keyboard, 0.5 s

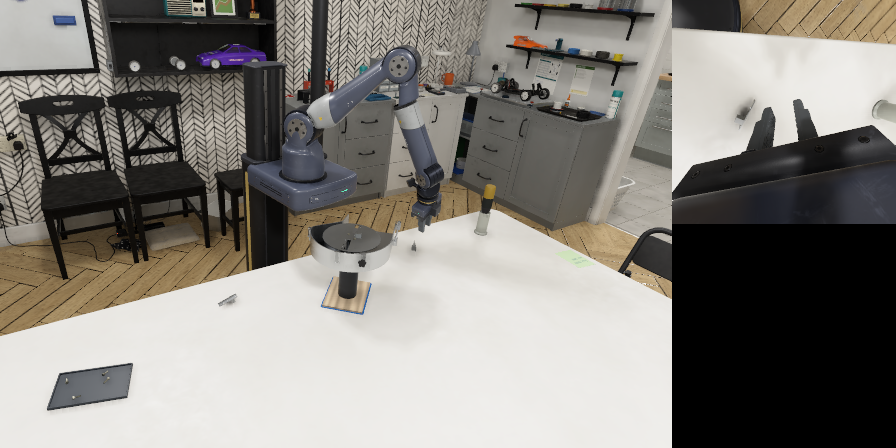R 341 705 1368, 12 94 31, 64 -31 70, 27. Base. Camera 776, 2 46 89, 100 -5 0

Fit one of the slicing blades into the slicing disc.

> a16 r1 s12 i18 e35
